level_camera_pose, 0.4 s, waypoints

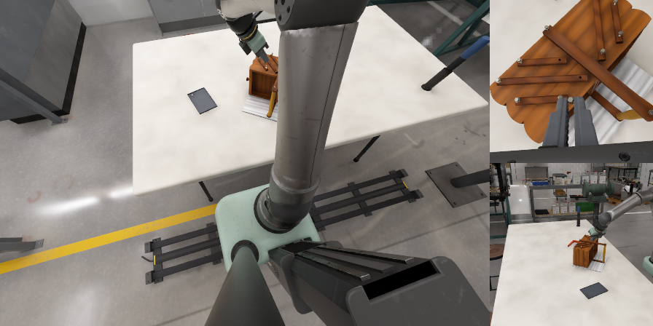R 75 404 615, 51 83 24, 44 0 -90, 6. Base. Camera 624, 0 91 40, 100 0 0
R519601404551583524544500410006 B500500500

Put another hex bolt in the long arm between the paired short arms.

R526607404559576527542500409000
